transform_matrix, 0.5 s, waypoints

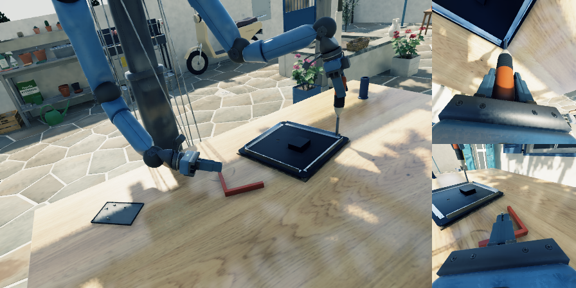R 492 21 835, 59 77 -24, 81 -56 18, 2. L 561 515 965, 25 17 -95, -53 85 1, 39. Base. Camera 1183 -272 1342, -80 35 -49, 47 87 -16
right matrix: -0.003 0.808 0.590 0.492 0.301 -0.562 0.771 0.021 0.954 0.180 -0.241 0.835; gripper: 0.002
left matrix: -0.810 -0.531 0.248 0.561 -0.503 0.847 0.171 0.515 -0.301 0.014 -0.954 0.965; gripper: 0.039
base: 0.000 0.000 0.000

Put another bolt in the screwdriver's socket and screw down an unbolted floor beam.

right matrix: 0.140 0.769 0.624 0.493 0.186 -0.639 0.746 0.033 0.972 0.012 -0.233 0.835; gripper: 0.005
left matrix: -0.810 -0.531 0.248 0.561 -0.503 0.847 0.171 0.515 -0.301 0.014 -0.953 0.967; gripper: 0.029
